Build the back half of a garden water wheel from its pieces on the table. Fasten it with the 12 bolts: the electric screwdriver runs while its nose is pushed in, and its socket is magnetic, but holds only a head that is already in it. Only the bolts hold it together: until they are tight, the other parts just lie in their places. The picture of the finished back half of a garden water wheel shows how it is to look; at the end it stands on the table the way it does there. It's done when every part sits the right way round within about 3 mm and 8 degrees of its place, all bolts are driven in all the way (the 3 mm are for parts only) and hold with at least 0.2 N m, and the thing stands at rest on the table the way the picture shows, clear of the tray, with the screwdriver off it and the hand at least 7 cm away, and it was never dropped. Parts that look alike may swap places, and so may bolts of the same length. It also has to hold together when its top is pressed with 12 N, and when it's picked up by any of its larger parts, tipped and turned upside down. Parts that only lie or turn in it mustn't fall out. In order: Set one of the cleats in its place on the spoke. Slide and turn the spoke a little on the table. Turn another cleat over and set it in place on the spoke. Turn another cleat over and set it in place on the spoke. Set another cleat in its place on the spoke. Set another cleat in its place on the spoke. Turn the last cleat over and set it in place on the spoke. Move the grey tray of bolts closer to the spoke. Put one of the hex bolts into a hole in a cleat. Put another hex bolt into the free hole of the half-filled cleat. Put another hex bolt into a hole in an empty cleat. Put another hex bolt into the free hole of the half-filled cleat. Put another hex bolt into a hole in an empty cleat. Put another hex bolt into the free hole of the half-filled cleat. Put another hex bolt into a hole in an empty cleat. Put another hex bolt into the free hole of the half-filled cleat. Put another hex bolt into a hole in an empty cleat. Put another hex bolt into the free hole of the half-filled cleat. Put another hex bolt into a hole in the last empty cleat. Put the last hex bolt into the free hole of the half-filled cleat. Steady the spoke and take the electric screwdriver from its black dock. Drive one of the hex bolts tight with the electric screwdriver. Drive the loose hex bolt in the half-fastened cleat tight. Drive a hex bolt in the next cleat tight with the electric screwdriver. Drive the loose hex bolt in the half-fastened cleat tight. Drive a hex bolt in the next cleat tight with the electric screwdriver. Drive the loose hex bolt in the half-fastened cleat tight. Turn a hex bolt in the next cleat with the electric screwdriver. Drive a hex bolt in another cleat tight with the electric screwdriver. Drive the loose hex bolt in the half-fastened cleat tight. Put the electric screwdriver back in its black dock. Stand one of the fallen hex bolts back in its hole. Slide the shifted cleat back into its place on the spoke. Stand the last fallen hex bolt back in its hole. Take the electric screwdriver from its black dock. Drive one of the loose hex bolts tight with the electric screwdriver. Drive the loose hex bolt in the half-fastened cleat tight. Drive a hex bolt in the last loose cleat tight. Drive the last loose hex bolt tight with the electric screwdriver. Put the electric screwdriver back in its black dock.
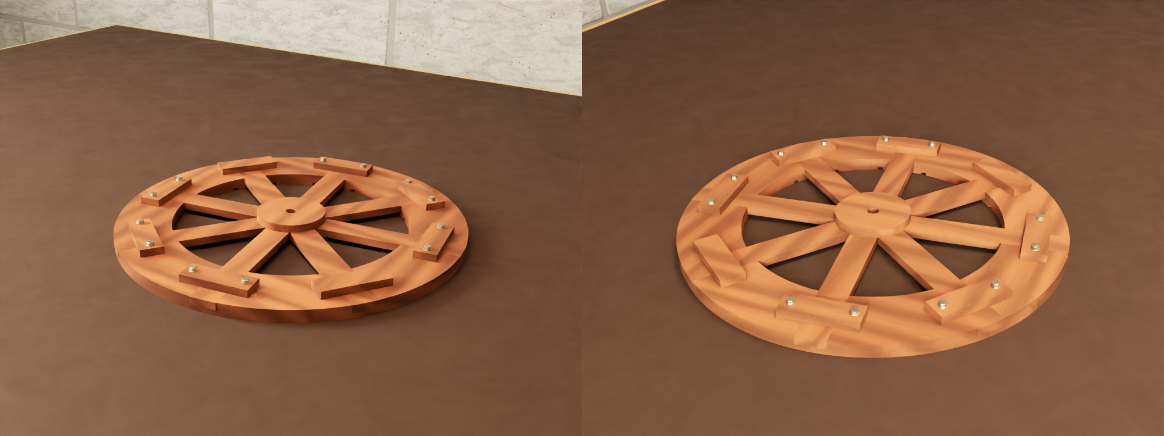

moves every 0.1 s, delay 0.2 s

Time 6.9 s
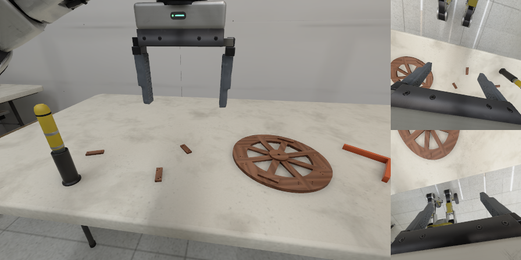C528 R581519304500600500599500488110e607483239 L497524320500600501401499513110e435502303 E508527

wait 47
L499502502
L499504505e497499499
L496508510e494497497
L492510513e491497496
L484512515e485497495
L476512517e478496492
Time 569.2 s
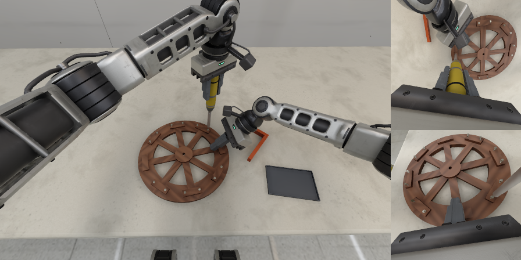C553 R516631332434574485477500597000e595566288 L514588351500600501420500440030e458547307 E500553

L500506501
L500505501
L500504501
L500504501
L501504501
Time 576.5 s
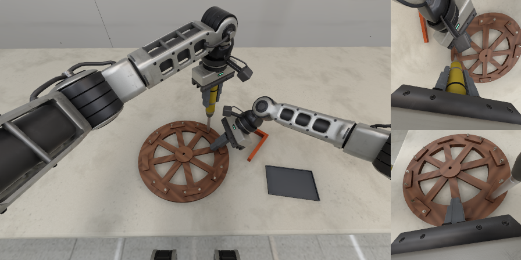C553 R516631332434574485477500597000e595566288 L514594351499600501420500440030e458550307 E500553

hold
hold
hold
hold
hold
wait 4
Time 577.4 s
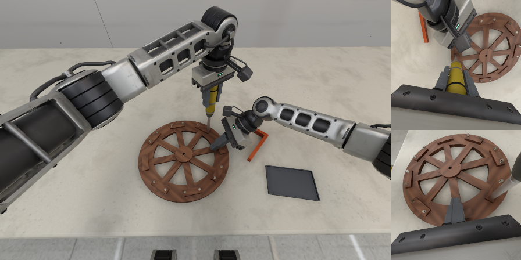C553 R516631332434574485477500597000e595566288 L514594351499600501420500440030e458550307 E500553

hold
L500506501
L500504501
L500502501
L499498501
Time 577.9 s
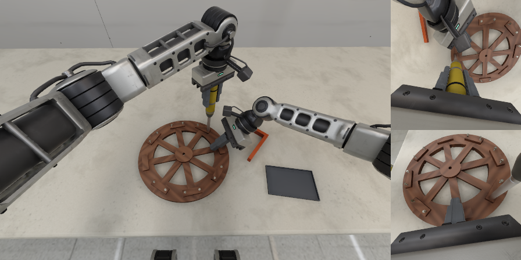C553 R516631332434574485477500597000e595566288 L514594351499600501420500440030e458550307 E500553

L499493501
L498489501e501498500
L496484503
L492487505
L487490509
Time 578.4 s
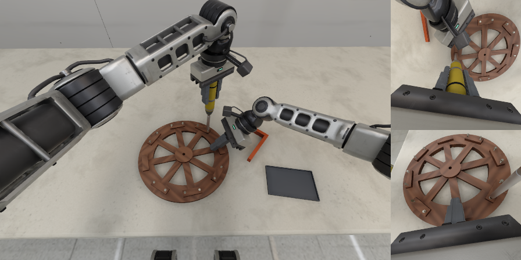C553 R516631332434574485477500597000e595566288 L513590352500600501420500440030e458549307 E500553

L485492510
L484496510
L487498509
L492500507
L497500504
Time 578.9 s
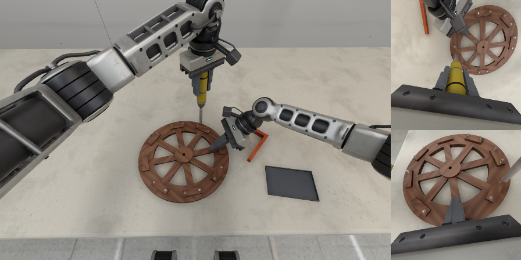C553 R516631332434574485477500597000e595566288 L505587356500600501420500440030e453547308 E500553

L499501502
hold
hold
hold
hold
hold
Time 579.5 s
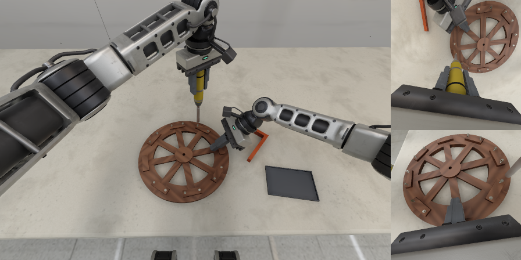C553 R516631332434574485477500597000e595566288 L504587357500600501420500440030e453546308 E500553

hold
hold
hold
hold
hold
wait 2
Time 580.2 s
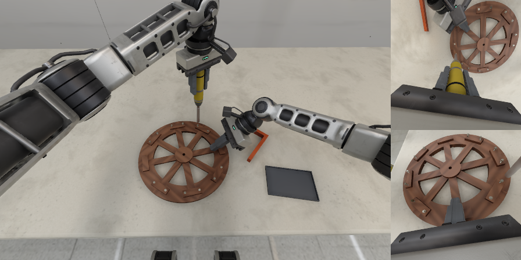C553 R516631332434574485477500597000e595566288 L504587357500600501420500440030e453547308 E500553

hold
hold
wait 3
L500501500
L499504500
L499506500
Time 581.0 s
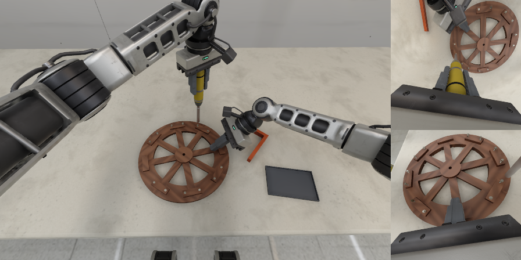C553 R516631332434574485477500597000e595566288 L504587357500600501420500440030e453547308 E500553

L500506500
L500505501
L500505502
L500506501
L500505500
